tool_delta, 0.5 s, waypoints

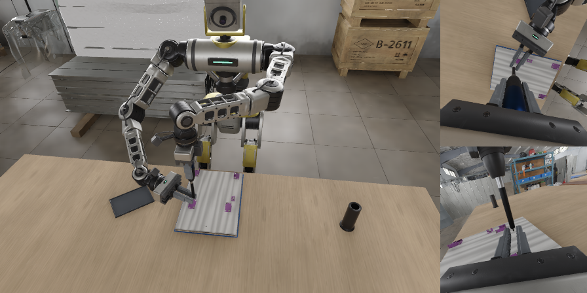R -122 757 645, 90 12 -43, -43 0 -90, 13. L -113 621 640, 0 100 0, 13 0 99, 31. Base. Camera 1590, -2 63 77, 100 3 0

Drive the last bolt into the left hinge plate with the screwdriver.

R500500500 L499501483500500500470 B500500500
